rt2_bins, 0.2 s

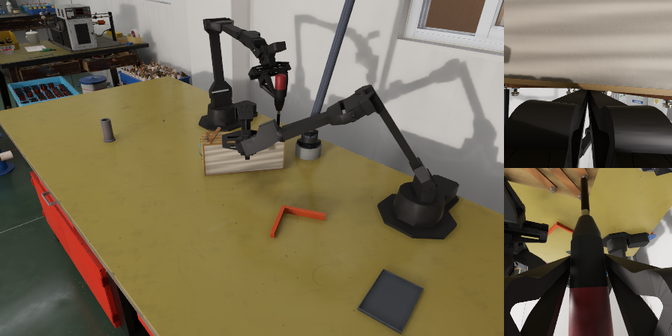R 150 -23 271, 15 73 -67, -98 20 0, 36. L 273 -65 135, -57 -76 -31, 80 -60 -1, 0. Camera 1002 781 664, -58 -64 -50, -74 67 1

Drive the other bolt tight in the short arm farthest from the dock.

0 129 128 128 128 128 127 155 128 128 128 128 128 128 255
